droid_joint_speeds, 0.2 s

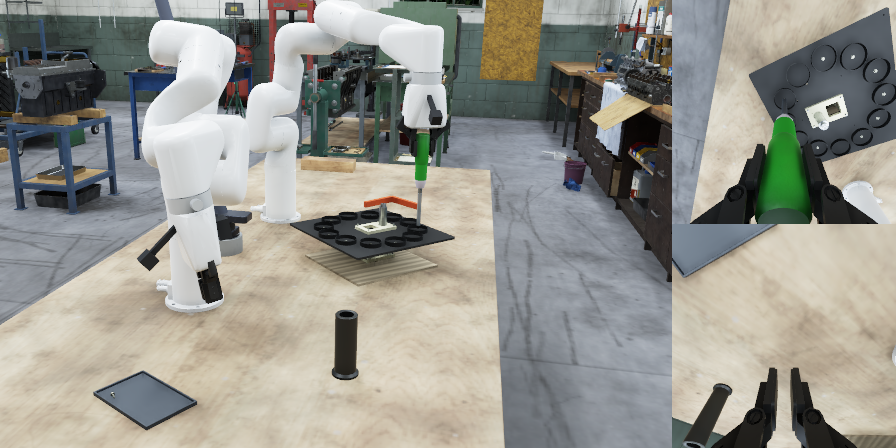R joints -78 -40 13 166 22 55 59, 190 -548 136, 16 6 -98, -63 78 -6, 12. L joints 27 11 7 90 -2 78 -34, 509 37 305, 1 0 -100, -93 -37 -1, 34. Camera 630 -1581 596, -19 94 -29, 98 21 2

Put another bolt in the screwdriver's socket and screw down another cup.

[-0.36, 0.17, 0.02, 0.02, 0.16, -0.40, 0.75, 0.86, 0.00, 0.00, 0.00, 0.00, 0.00, 0.00, 0.00, 1.00]
